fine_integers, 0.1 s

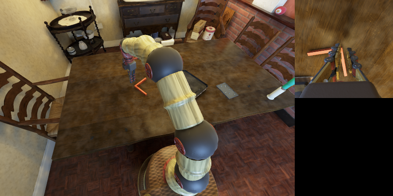R 698 152 863, 2 1 -100, 89 46 2, 14. Base. Camera 49 177 1524, 56 -13 -82, -22 -97 0
69754,15152,86324,16317,26736,260,1400,0,0,0

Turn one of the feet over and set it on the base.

69088,15820,87030,16783,26449,236,3300,1,27,2
